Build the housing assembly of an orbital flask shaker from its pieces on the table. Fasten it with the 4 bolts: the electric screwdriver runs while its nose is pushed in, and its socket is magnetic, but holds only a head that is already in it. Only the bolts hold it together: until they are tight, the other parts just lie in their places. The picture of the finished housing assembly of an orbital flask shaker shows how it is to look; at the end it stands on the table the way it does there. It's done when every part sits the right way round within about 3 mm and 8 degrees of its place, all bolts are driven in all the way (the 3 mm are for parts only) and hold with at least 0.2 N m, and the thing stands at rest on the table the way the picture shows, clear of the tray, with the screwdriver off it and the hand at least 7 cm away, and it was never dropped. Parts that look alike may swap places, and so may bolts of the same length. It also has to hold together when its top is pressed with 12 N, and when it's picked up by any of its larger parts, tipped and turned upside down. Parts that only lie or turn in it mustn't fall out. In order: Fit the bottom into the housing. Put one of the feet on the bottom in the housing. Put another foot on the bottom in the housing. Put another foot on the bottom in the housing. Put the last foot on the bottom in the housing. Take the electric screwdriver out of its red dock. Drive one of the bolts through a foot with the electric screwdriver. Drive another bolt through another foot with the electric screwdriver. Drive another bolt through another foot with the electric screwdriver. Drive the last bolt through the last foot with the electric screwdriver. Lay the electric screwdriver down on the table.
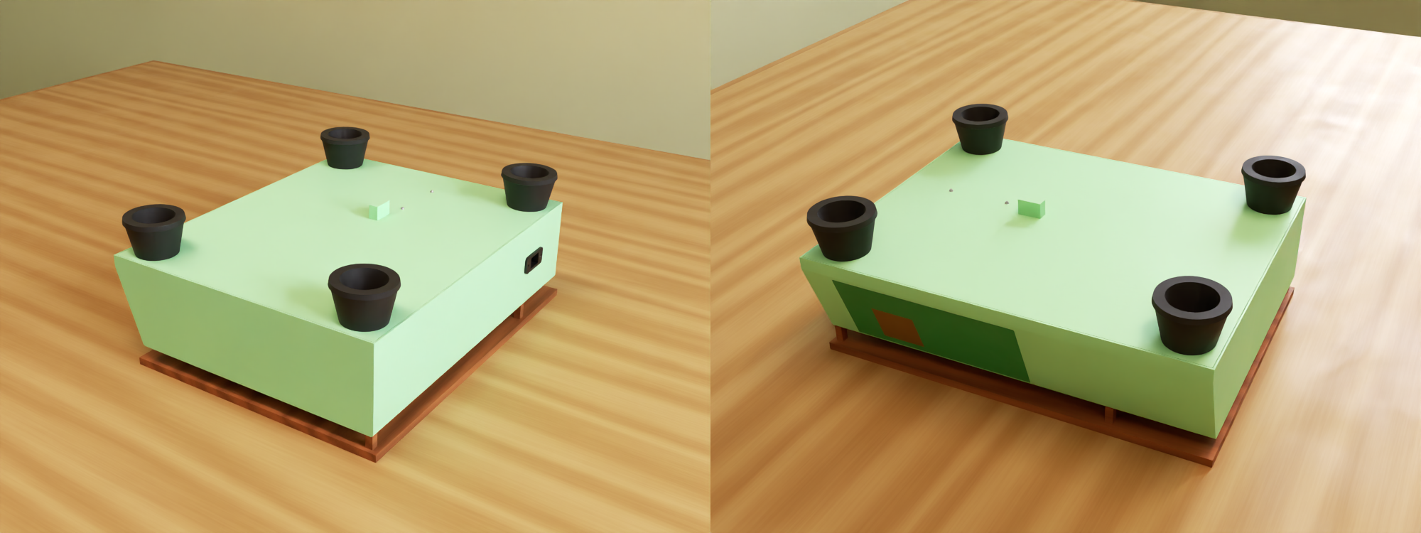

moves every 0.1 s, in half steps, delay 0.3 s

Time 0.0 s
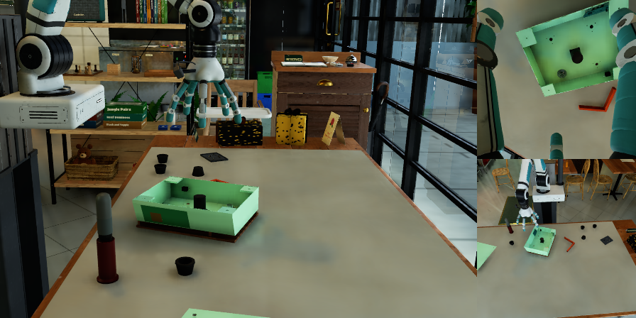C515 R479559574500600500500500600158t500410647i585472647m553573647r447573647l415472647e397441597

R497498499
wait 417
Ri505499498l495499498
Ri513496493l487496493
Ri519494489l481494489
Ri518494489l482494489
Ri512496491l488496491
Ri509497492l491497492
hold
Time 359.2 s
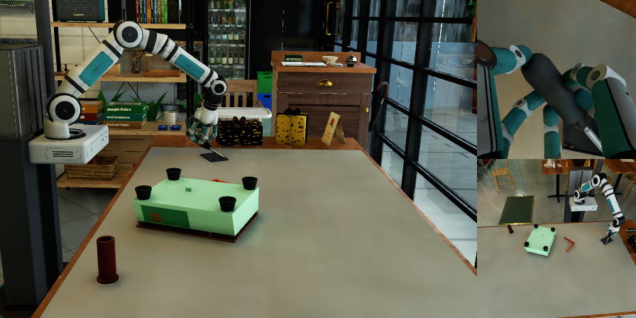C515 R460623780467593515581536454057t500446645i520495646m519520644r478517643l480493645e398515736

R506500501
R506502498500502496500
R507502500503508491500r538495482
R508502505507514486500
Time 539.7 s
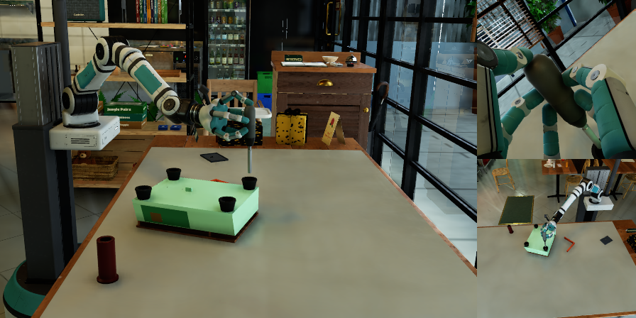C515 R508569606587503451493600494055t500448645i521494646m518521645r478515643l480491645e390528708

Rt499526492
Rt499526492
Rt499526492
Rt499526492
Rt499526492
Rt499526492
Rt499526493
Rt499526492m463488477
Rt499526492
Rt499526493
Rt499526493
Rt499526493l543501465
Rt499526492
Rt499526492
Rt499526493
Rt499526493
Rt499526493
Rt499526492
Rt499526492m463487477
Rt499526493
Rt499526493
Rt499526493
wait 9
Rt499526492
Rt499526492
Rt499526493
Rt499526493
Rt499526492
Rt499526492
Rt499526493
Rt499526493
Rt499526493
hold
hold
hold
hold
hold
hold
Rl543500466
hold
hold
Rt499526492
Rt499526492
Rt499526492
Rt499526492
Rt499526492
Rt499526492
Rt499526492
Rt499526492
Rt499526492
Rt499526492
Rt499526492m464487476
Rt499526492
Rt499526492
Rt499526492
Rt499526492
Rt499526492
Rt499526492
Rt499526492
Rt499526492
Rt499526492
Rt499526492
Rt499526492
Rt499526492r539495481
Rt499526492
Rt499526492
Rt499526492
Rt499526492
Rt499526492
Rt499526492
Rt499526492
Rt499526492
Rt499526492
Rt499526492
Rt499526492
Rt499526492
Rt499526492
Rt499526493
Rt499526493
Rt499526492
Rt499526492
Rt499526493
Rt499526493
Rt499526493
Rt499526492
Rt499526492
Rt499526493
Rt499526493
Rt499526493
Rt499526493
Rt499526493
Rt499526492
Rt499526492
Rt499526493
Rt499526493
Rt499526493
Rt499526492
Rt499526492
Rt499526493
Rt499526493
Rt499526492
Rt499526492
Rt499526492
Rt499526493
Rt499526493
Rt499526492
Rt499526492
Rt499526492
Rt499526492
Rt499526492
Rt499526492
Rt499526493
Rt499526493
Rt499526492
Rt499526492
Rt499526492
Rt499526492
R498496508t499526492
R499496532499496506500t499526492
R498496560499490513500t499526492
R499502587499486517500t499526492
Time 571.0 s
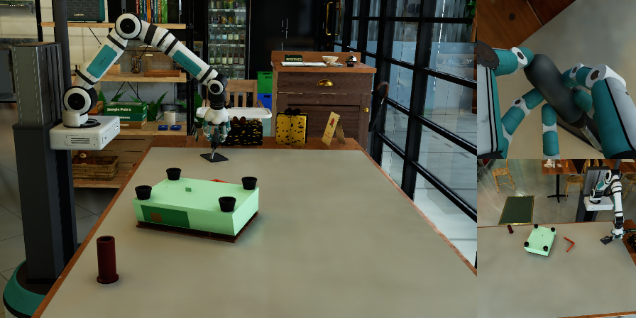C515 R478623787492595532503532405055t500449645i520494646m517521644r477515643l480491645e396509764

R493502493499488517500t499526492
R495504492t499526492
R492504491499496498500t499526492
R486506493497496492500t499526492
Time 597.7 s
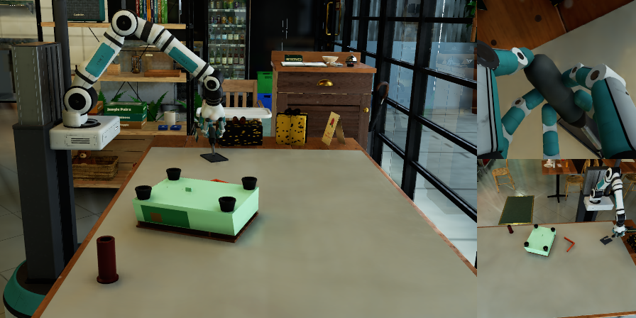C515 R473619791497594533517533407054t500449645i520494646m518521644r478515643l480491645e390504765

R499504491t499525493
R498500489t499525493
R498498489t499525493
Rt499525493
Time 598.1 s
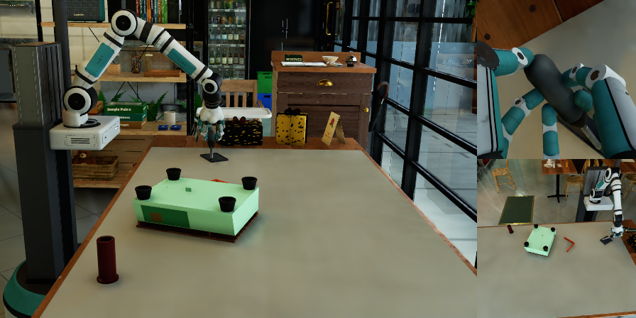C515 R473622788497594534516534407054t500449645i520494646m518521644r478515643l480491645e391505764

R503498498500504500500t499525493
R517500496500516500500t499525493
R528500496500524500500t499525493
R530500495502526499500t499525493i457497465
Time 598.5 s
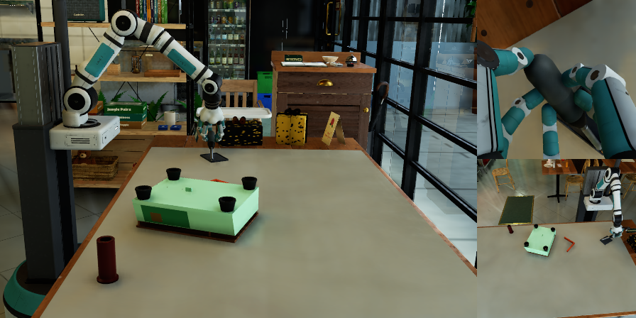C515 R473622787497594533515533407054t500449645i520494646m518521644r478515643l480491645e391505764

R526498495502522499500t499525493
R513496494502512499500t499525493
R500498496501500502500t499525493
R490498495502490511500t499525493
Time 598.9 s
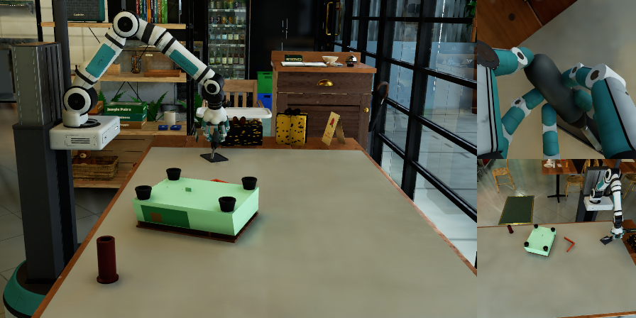C515 R480622787504594533498533406054t500449645i520494646m517521644r477515643l480491645e393506764

R485500495502482518500t499525493
R485500495501480521500t499525493
R484500498501478521500t499525493
R486500497500478522500t499525493
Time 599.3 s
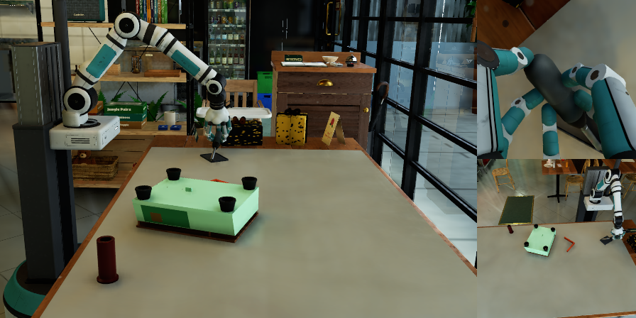C515 R479622786497594533499533406054t500449645i520494646m517521644r477515643l480491645e396508763

R488502496500482519500t499525493
R490502492t499525493
R492502491498496501500t499525492
R488502493497496495500t499525492
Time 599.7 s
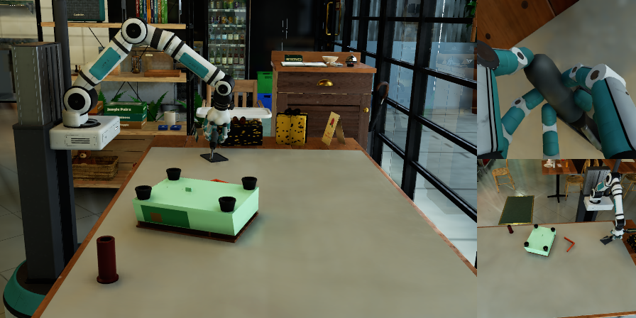C515 R476623787478592531508533406054t500449645i520494646m517521644r477515643l480491645e402514764

R482504495497494488500t499525492
R475506495494490480500t499525492
R471508495493488474500t499525492
R469510496494488473500t499525492
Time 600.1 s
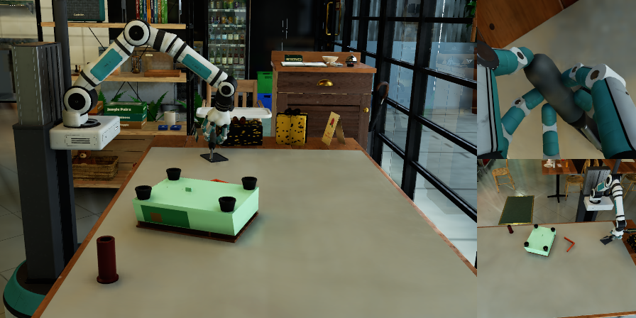C515 R474623786477593529512532406054t500449645i520494646m518521644r478515643l480491645e400512765

R471510495494490473500t499525492
R473508491497492473500t499525493l543505463
R476504492502494473500t499525493r539495481
R478502492503496472500t499525492
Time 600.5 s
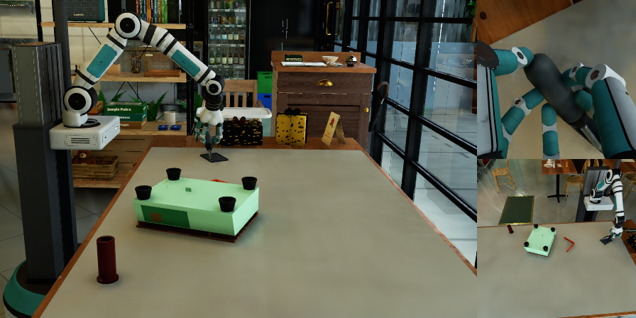C515 R469626787493597523525524406054t500449645i520494646m518521644r478514643l480491645e390504766

R480502491504496473500t499525492
R482500490505496475500t499525493
R484500489507498474500t499525492
R485500491509498473500t499525492
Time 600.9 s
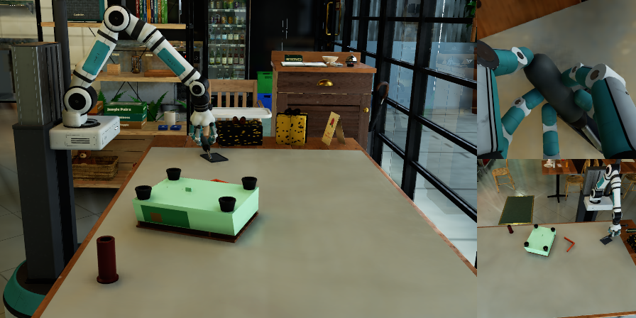C515 R465627786514596525535519408054t500449645i520494646m518521644r478514643l480491645e380499765

R487498491508498478500t499525492
R492498495502500489500t499525492
R497496499t499525493
R499496503t499525493
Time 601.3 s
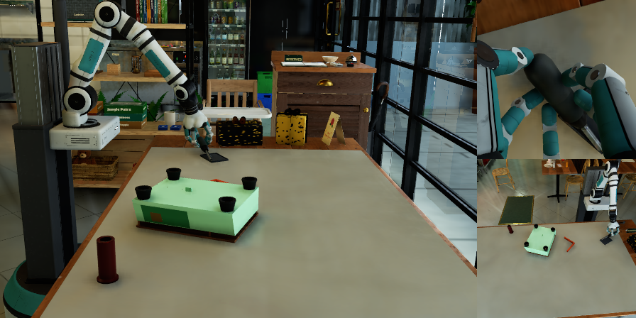C515 R462627785529591530539517410054t500449645i520494646m518521644r478514643l480491645e373496763

R499494503503502501500t499525493
R500488504506502501500t499525493
R502482503506504501500t499525493
R504482502507504500500t499525493
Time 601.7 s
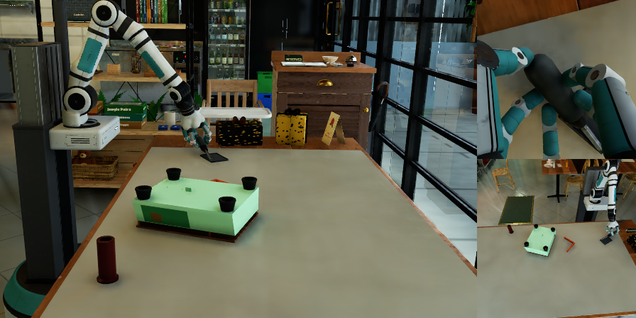C515 R462627786532590530539517409054t500449645i520494646m518521644r478515643l480491645e373496764

R502482506507504500500t499525493
R499480513506504501500t499525493
R497478518504504502500t499525493
R499480520504504502500t499525493
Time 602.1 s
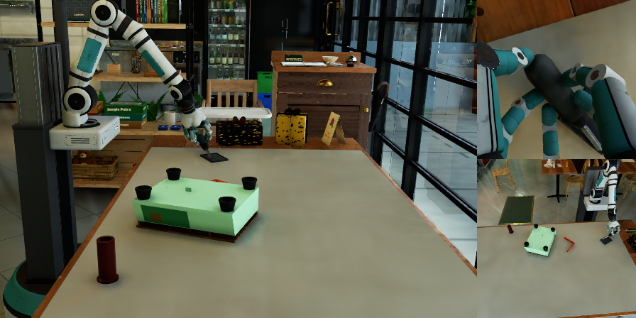C515 R463624787532589534537521409054t500449645i520494646m517521644r478515643l480491645e372496763

R498484516504504500500t499525492
R499490506t499525492
Rt499525493
Rt499525493
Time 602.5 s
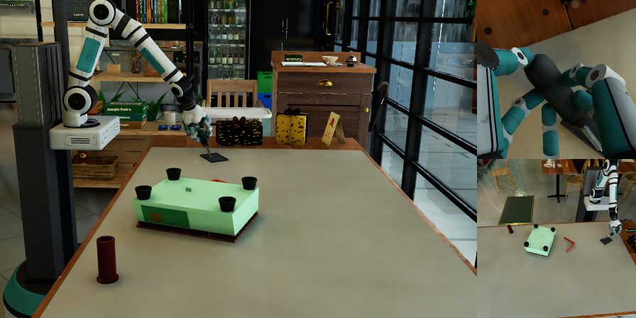C515 R463620792531588536533525409054t500449645i520494646m517521644r478515643l480491645e369495764

Rt499525493
Rt499525493
Rt499525493
Rt499525493l543504464
Rt499525493
Rt499525493
Rt499525493
Rt499525493
Rt499525493
Rt499525493
Rt499525493
Rt499525493
Rt499525493
Rt499525493
Rt499525493
Rt499525493
Rt499525493
Rt499525493
Rt499525493
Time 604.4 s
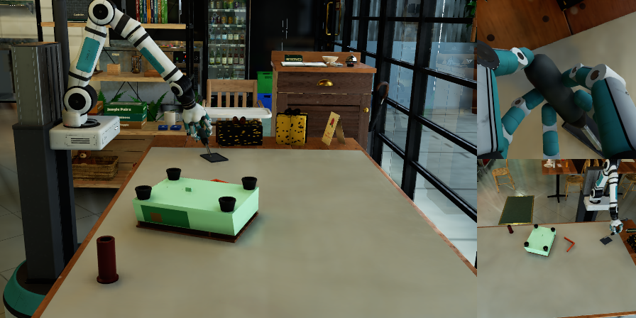C515 R463620792532588536533525409054t500449645i520494646m517521644r477515643l480491645e369495764

Rt499525493
Rt499525493
Rt499525493
Rt499525493
Rt499525493
Rt499525493
Rt499525493
Rt499525493
Rt499525493
Rt499525493
Rt499525493
Rt499525493
Rt499525493
Rt499525493
Rt499525493
Rt499525493
Rt499525493r540495480
Rt499525493
Rt499525493
Rt499525493
Rt499525493
Rt499525493
Rt499525493
Rt499525493
Rt499525493
Rt499525493
Rt499525493
Rt499525493
Rt499525493
Rt499525493
Rt499525493
Rt499525493
Rt499525493
Rt499525493
Rt499525493
Rt499525493
Rt499525493
Rt499525493
Rt499525493
Rt499525493
Rt499525493
Rt499525493
Rt499525493
Rt499525493
Rt499525493
Rt499525493
Rt499525493
Rt499525493
Rt499525493
Rt499525493
Rt499525493
Rt499525493
Rt499525493
Rt499525493
Rt499525493
Rt499525493
Rt499525493
Rt499525493
Rt499525493
Rt499525493
Rt499525493
Rt499525493
Rt499525493
Rt499525493
Rt499525493
Rt499525493
R497494495500502500500t499525493
R495480474505508497500t499525493
R492466450509514492500t499525493
R490458425513520487500t499525493
R489458412516524485500t499525493
R488458403516528485500t499525493
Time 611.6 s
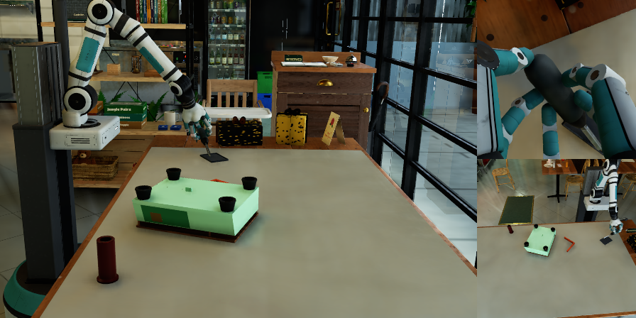C515 R463616787537585537528528408054t500449645i520494646m517521644r477515643l480491645e365494762

R486460397516530485500t499525493
R486466397518528484500t499525493
R487470399518528484500t499525493
R487470402518530484500t499525493l543505464
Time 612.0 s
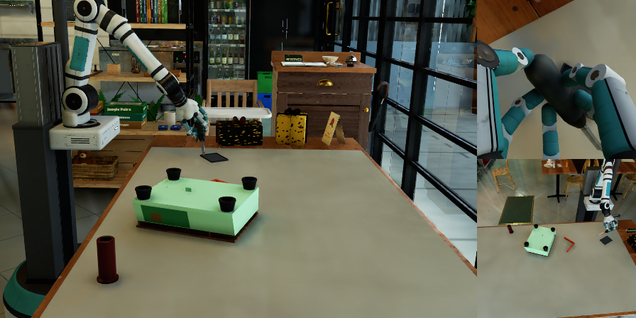C515 R461607766554575539513538408054t500449645i520494646m517521644r477515643l480491645e354492759

R487468402518530484500t499525493
R487468399518528484500t499525493
R490468395517528482500t499525493
R491466397517530482500t499525493
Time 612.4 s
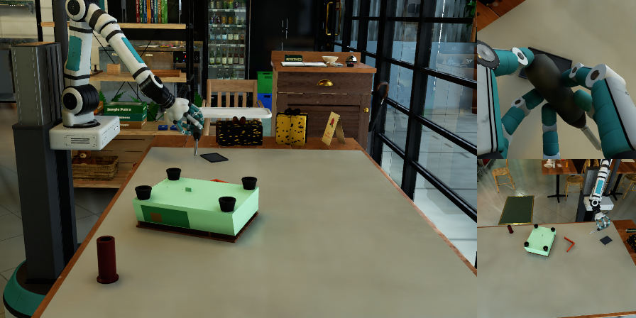C515 R460601747569563536501549413054t500449645i520494646m517521644r477515643l480491645e351491758

R490464399518530484500t499525493
R490464399518530484500t499525493
R489466398518530484500t499525493
R489468398518530484500t499525493
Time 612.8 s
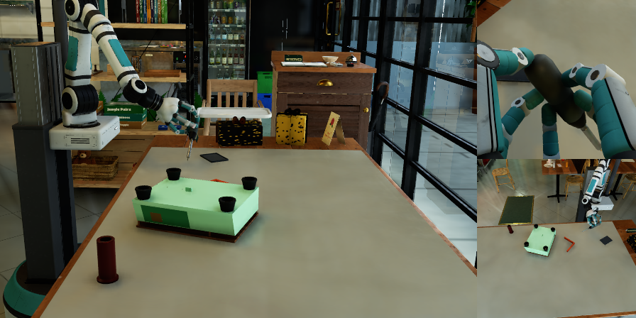C515 R458594723583549527490562422054t500449645i520494646m517521644r477515643l480491645e352492754

R488470400518530484500t499525493
R489470402518530484500t499525493
R489470405518530484500t499525493
R489470405518530484500t499525493
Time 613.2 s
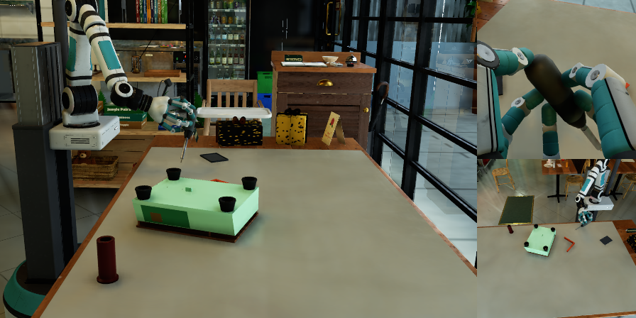C515 R456585698594533512481576437054t500449645i520494646m517521644r477515643l480491645e354493748

R489468405519530481500t499524493
R489468405520530483500t499524493
R489470405518530484500t499524493
R488472403518530484500t499524493
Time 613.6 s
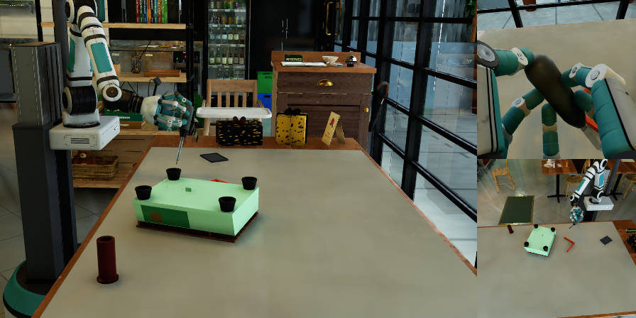C515 R455579678597522497479585452054t500449645i520494646m517521644r477515643l480491645e356494741

R487474402518530484500t499524493
R489472402518532484500t499524493
R492472406520532483500t499524493
R492474410517530482500t499524493
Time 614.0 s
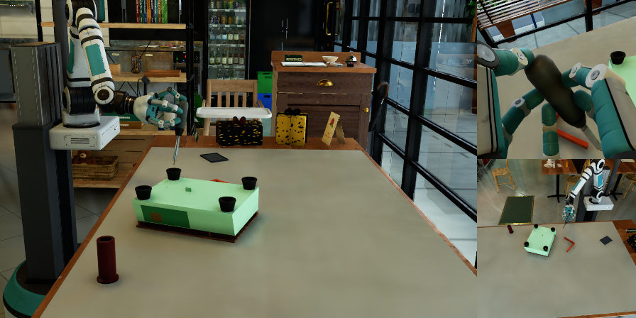C515 R453573656597512478481594470054t500449645i520494646m517521644r477515643l480491645e357496735

R491480416516528485500t499524493
R493494438512520490500t499524493
R497506462507512493500t499524493
R499522484t499524493
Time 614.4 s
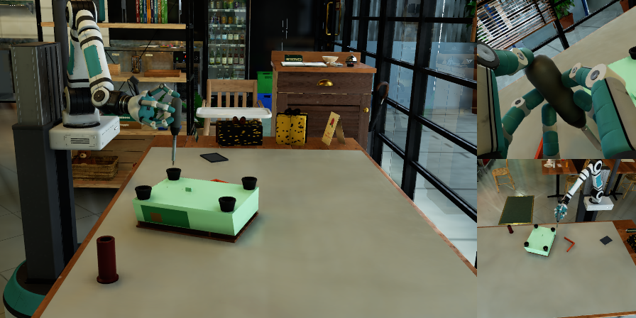C515 R451568634590505458489599487054t500449645i520494646m517521644r477515643l480491645e359499729

R501528497t499524493l543504464
R499520503500502500500t499524493
R499504503t499524493
Rt499524493
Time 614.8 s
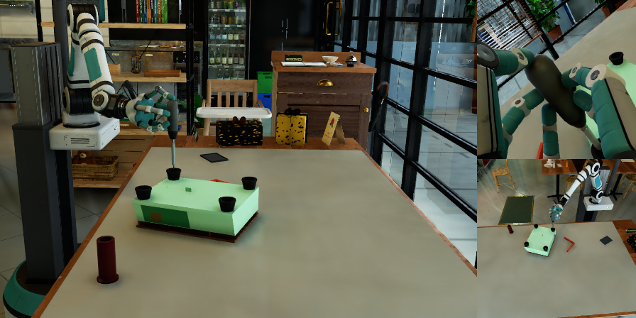C515 R450571626587504451492599493054t500449645i520494646m517521644r477515643l480491645e362501724

Rt499524493
Rt499524493
Rt499524493
Rt499524493
Rt499524493
Rt499524493
Rt499524493
